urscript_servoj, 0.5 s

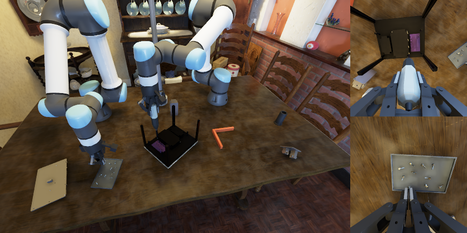R joints -6 6 131 137 92 97, 480 -339 818, -1 -3 -100, 97 -23 -1, 2. L joints 45 13 94 105 91 -105, 367 -73 983, 0 3 -100, 50 -87 -3, 32. Camera 957 -89 1446, -74 15 -66, 20 98 0
servoj([-0.1122, 0.1033, 2.2907, 2.3889, 1.5985, 1.6873]) # right
rq_move(250) # right
servoj([0.7879, 0.2271, 1.6345, 1.8405, 1.5898, -1.8290]) # left
rq_move(158) # left

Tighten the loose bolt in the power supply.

rq_move(254) # right
servoj([0.7279, 0.1528, 1.6195, 1.7665, 1.5796, -1.8884]) # left
rq_move(188) # left
